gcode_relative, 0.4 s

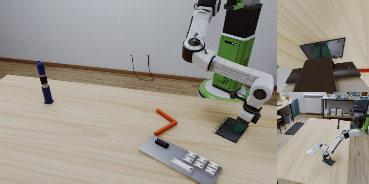R 651 456 19, 2 -18 -98, 99 13 0, 11. Base. Camera 1517 776 721, -56 -64 -53, -75 66 0

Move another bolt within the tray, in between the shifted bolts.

G91 G1 X1.8 Y-0.7 Z15.1 A0.5 B-0.4 C-3.4 S11.1
